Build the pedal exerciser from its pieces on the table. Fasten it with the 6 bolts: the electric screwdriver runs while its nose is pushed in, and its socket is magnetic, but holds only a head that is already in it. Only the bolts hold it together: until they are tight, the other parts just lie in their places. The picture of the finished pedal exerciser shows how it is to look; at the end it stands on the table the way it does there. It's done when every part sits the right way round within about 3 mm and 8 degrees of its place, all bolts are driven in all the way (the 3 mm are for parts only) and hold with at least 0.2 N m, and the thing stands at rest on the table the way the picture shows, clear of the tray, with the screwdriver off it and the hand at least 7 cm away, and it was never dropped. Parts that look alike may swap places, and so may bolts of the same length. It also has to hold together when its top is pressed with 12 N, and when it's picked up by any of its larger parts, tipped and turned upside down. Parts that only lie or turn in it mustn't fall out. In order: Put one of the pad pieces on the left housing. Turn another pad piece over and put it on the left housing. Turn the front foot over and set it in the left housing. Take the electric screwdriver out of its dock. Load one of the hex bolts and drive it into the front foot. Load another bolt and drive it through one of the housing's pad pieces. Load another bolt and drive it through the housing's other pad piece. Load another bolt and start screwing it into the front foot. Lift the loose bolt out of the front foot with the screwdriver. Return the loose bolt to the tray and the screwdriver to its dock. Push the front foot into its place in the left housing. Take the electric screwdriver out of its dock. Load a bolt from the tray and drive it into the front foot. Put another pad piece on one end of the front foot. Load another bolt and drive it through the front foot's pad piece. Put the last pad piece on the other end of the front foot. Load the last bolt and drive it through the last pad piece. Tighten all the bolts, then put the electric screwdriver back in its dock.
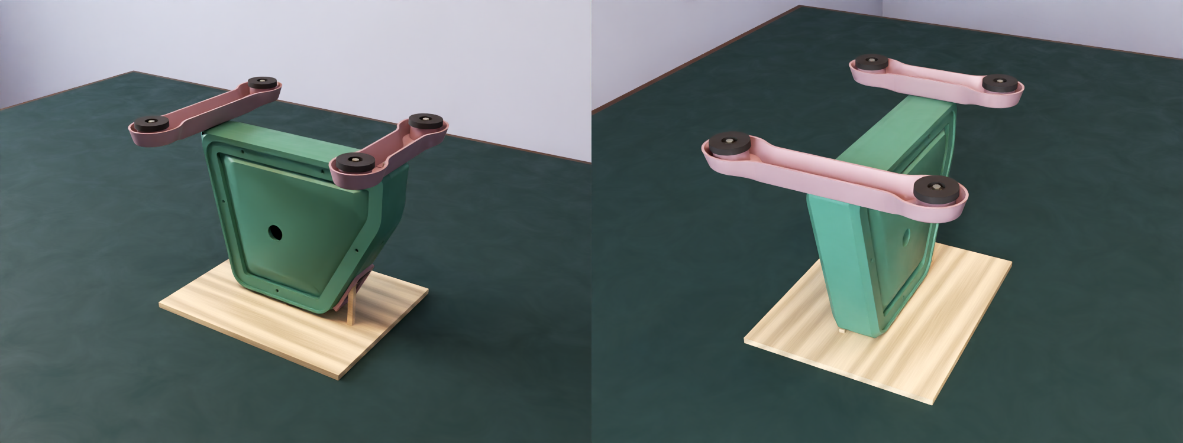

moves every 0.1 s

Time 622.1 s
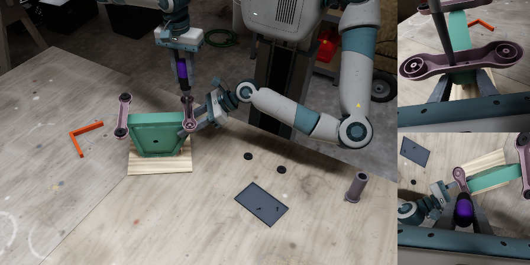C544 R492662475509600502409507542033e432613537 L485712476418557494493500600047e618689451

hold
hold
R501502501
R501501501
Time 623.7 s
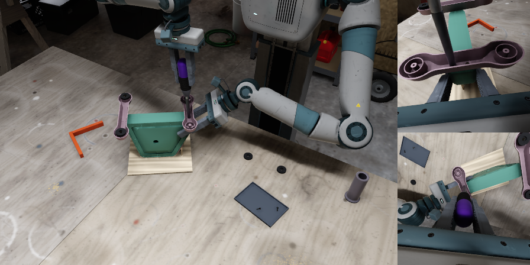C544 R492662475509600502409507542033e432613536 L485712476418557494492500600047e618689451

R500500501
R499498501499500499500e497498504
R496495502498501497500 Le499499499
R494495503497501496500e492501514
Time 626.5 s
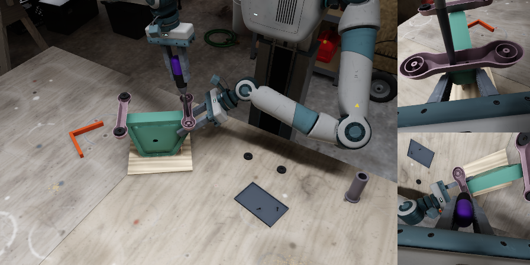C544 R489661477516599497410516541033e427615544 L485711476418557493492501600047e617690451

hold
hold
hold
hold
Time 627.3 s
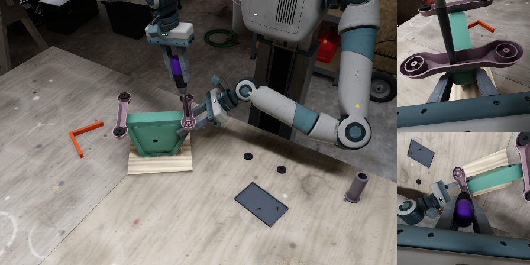C544 R488661477517599497410516541033e427615545 L485711476418557493492501600047e617690451

R498500502498501496500
R497500502497501494500
R495502503497500493500
R495501504496500492500
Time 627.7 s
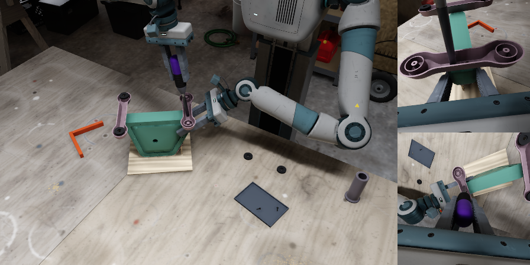C544 R488661477518598496411518541033e427615545 L485711476418557493492501600047e617690451

hold
hold
hold
hold
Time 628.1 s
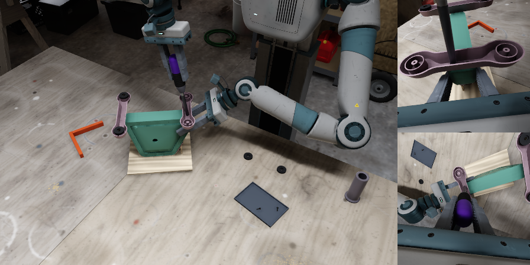C544 R487661478520598495411520541034e426616548 L484710476418557493492501600047e617690451

hold
hold
hold
hold
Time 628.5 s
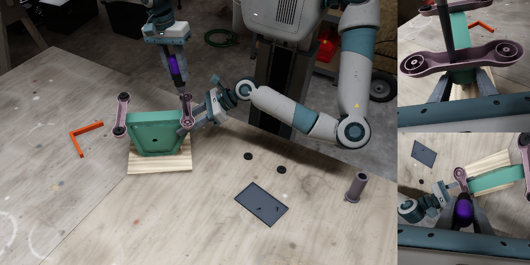C544 R487661478520598495411521541034e426616548 L484710476418557493492501600047e617690451

hold
hold
hold
hold
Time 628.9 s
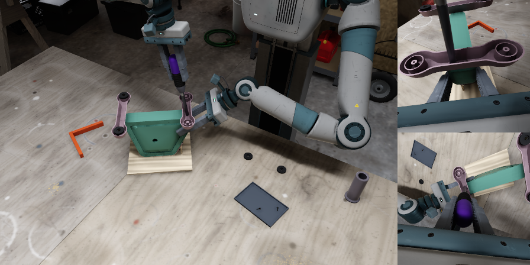C544 R487661478520598495411520541034e426616548 L484710476418557493492502600047e617690451

R498503502498500494500
R496502503497501493500
R495502504497501492500
R494502504496500491500
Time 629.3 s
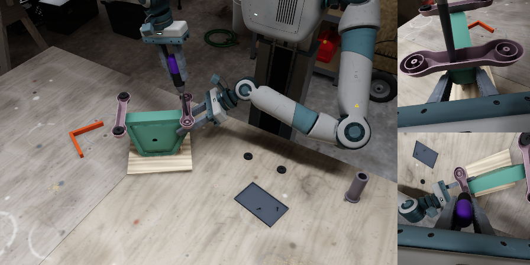C544 R487660478522597494412523541034e425617549 L484710476418557493493502600047e617690451

hold
hold
hold
hold
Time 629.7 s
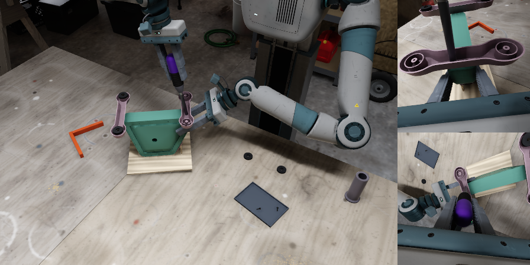C544 R486660478524597493411524539035e424617551 L484710476418556493492502600046e617690451

hold
R497504503
R498503504
hold
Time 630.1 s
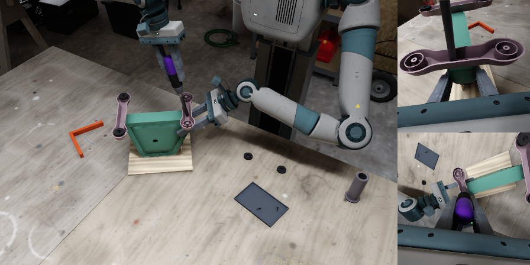C544 R485661478525597492412526540033e424618552 L485711476417556493492500600047e618690452

hold
hold
R503501502
R502500502
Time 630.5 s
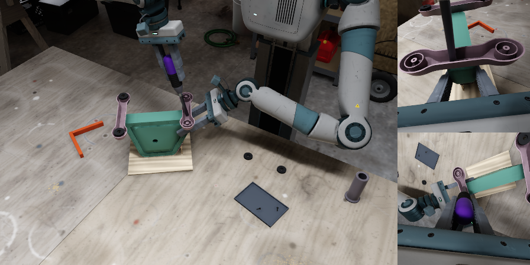C544 R485661478525597492412526540033e424618553 L485711476418556493492500600047e618690452

R500501502499500494500
R498501503499500493500
R497502503498500492500
R496502504498500492500
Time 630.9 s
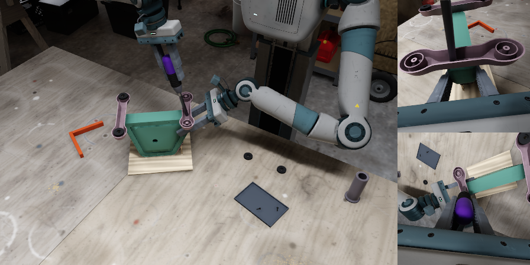C544 R484661479527596491413528540033e423619554 L485711476418557493492500600047e617690452

R497503503498500492500
hold
R500502502
hold
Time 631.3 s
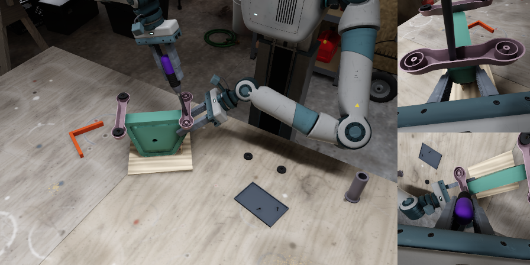C544 R484661479529595490413530539033e422620556 L485711476418557493492500600047e617690451

R500503502
R501502501
hold
hold
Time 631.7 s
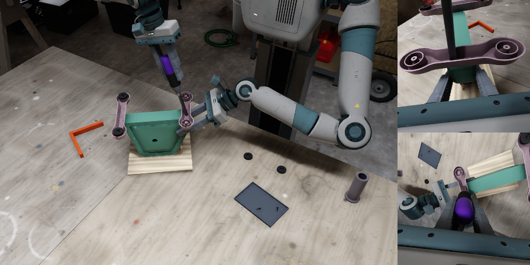C544 R484661479529595491413530539034e423620555 L485711476418557493492500600047e617690451

hold
hold
hold
R500502501
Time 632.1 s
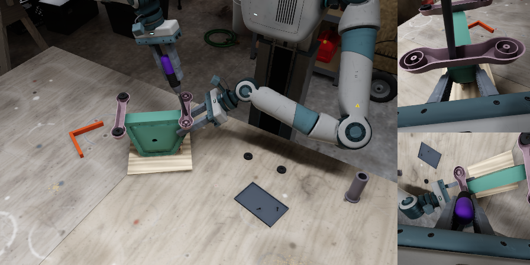C544 R484661479529595491413530538034e423620555 L485711476418557494493500600047e618690451

R499502502498502493500
R498502503498501493500
R497504503497501491500
R496503504497501491500
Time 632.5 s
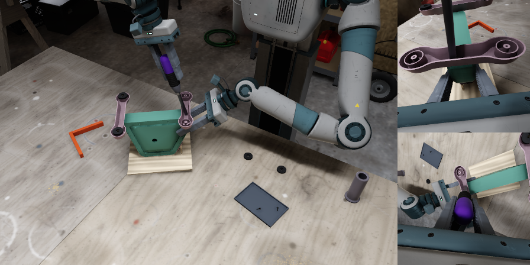C544 R483661479531595490414533539035e422621557 L484711476418557493492501600047e617690451

hold
R497504503
hold
hold
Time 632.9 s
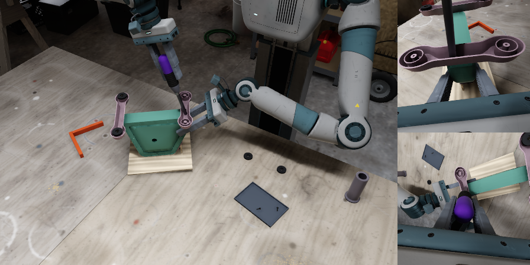C544 R483661479532594487414534537036e421622559 L484710476418556493492500600047e617690451

R499504503501502493500
hold
hold
hold
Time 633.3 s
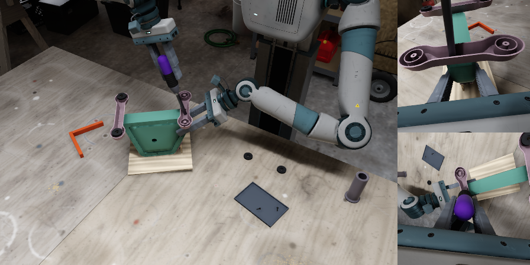C544 R482661479532594487414534537035e421622559 L484710476417556493492500600046e617690452

hold
R500504503
hold
hold
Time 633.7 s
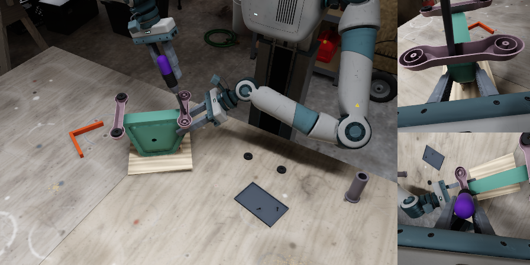C544 R482661480532594486414535537034e421622560 L484710476417556493492500600046e617690451

R499505503501502492500
R497506504501501490500
R495507504500502489500
R491509501500503492500
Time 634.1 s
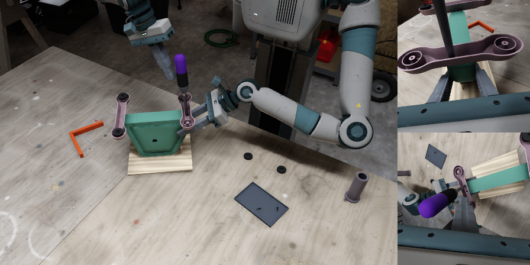C544 R482662481537592486416539537000e420624563 L485711476418556494492500600047e618690451

R504496500500499502500 L497495500500500500500
hold
R508492501500498505500
hold
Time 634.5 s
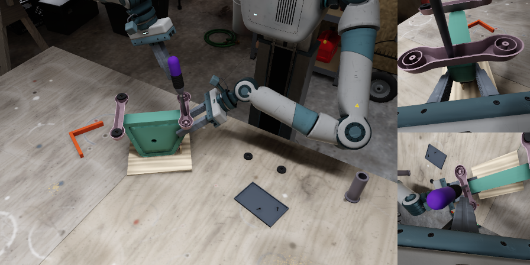C544 R482661480536592487415538536000e421623562 L484711476419558494492500600047e617689451

hold
hold
hold
hold
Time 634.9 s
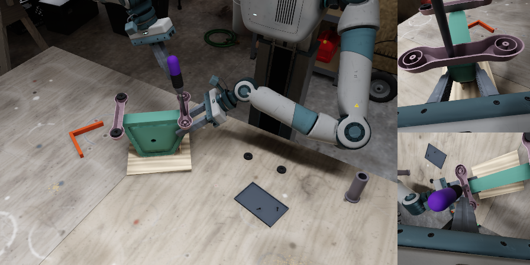C544 R482662481536592487415538536000e421623562 L484711476418557494492500600047e617689451

hold
L502497500
hold
L502497500500499502500
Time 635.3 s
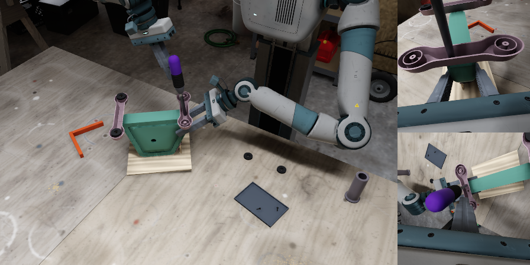C544 R482662481536592487415538536000e421623562 L484711476418557494493500600047e617689451

hold
hold
L501497501499500502500
hold
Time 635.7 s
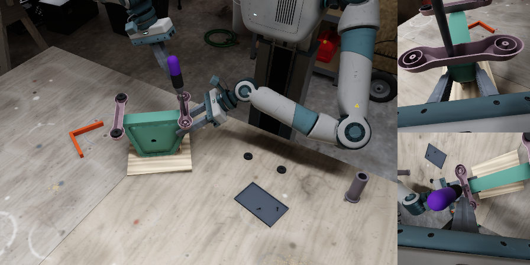C544 R482662481536592487415538536000e421623562 L484711476418557493492500600047e617690451

hold
hold
hold
hold
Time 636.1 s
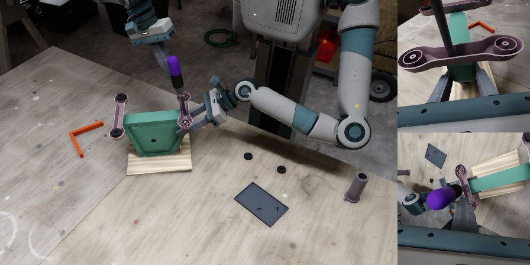C544 R482662481536592487415538536000e421623562 L484711476418557494492500600047e617690451

hold
hold
hold
hold
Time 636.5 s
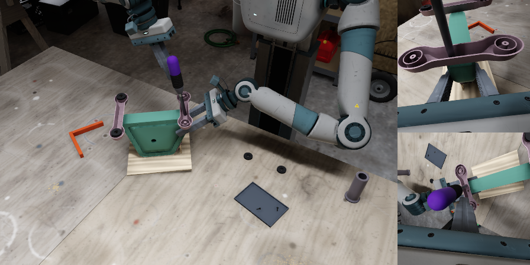C544 R482662481536592487415538536000e421623562 L484711476418556494492500600047e617690451

hold
hold
hold
hold
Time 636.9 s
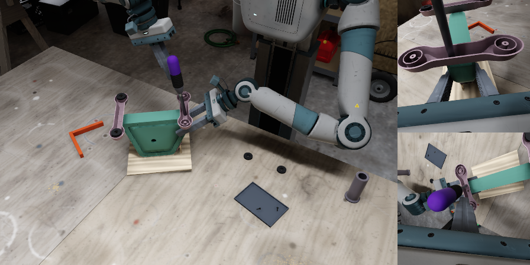C544 R482662481536592487415538536000e421623562 L484711476418556494492500600047e617690451

hold
hold
hold
hold
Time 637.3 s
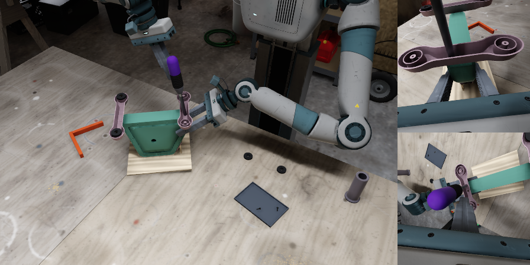C544 R482662481536592487415538536000e421623562 L484710476418556494492500600047e618690451

hold
hold
hold
hold
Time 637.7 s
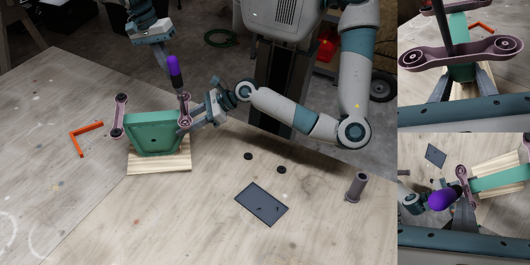C544 R482662481536592487415538536000e421623562 L484710476418556494492500600047e618690451

hold
hold
hold
hold
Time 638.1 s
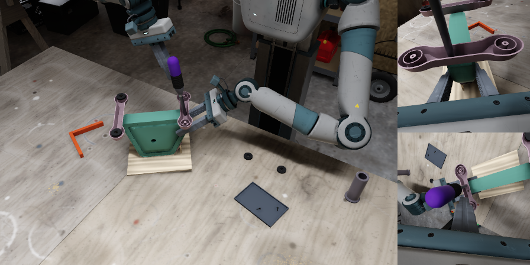C544 R482662481536592487415538536000e421623562 L484710476417556494492500600047e618690451

hold
hold
hold
hold
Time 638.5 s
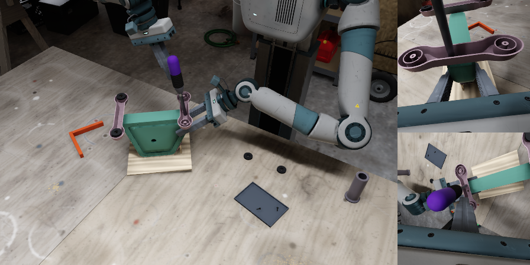C544 R482662481536592487415538536000e421623562 L484710476417556494492500600047e618690451

hold
hold
hold
hold
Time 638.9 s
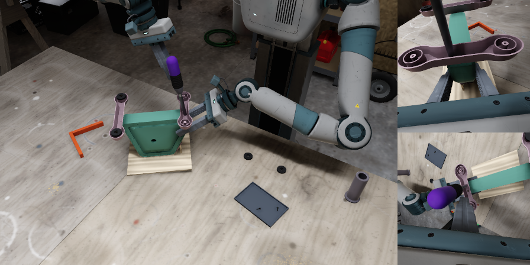C544 R482662481536592487415538536000e421623562 L484710476417556494492500600047e618690451

hold
L502498500
hold
hold
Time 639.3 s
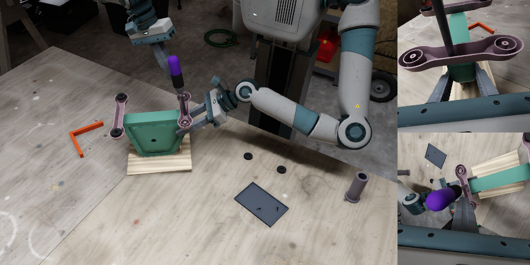C544 R482662481536592487415538536000e421623562 L484711476417556494493500600047e618690451

hold
hold
hold
hold
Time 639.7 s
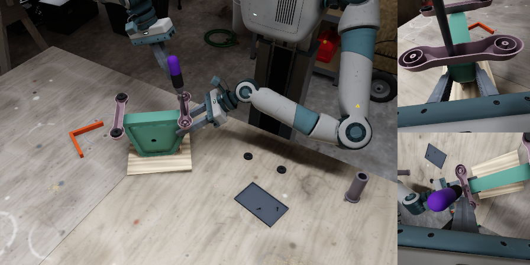C544 R482662481536592487415538536000e421623562 L484711476417556494493500600047e618690451

hold
hold
hold
hold
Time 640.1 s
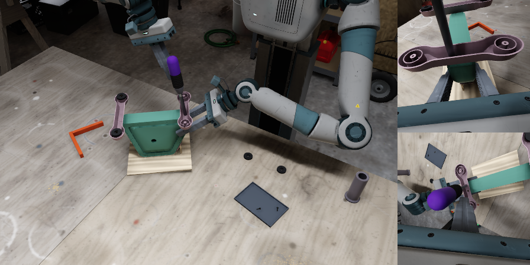C544 R482662481536592487415538536000e421623562 L484710476417556494492500600047e618690451

hold
hold
hold
hold
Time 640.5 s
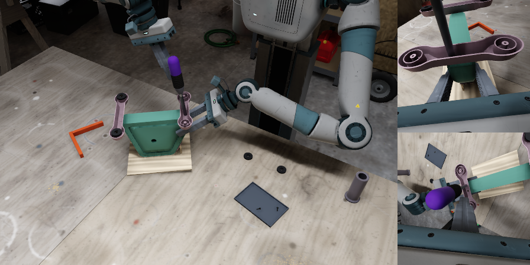C544 R482662481536592487415538536000e421623562 L484710476417556494493500600047e618690451

hold
hold
hold
hold
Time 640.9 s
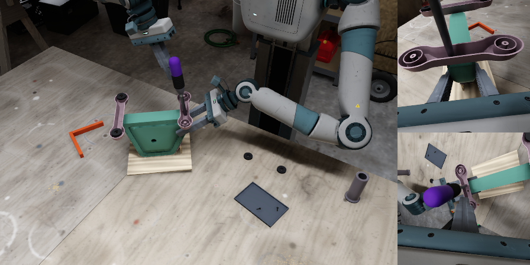C544 R482662481536592487415538536000e421623562 L484710476417556494492500600047e618690451

hold
hold
hold
hold
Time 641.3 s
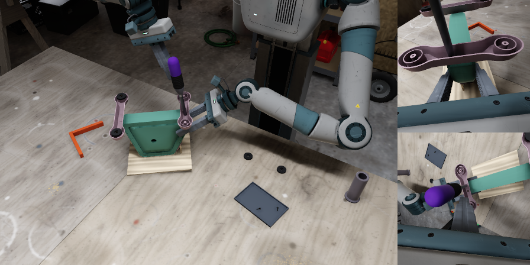C544 R482662481536592487415538536000e421623562 L484710476417556494492500600047e618690451

hold
hold
hold
hold
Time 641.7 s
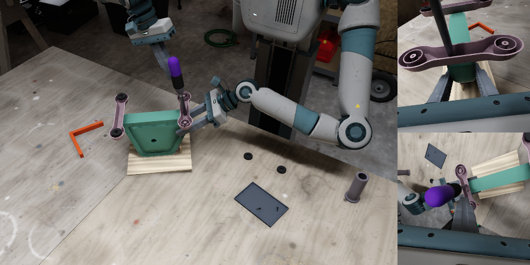C544 R482662481536592487415538536000e421623562 L484710476417556494493500600047e618690451

hold
hold
hold
hold
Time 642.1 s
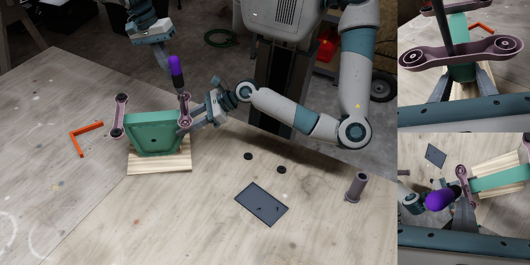C544 R482662481536592487415538536000e421623562 L484710476417556494493500600047e618690451

hold
hold
hold
hold
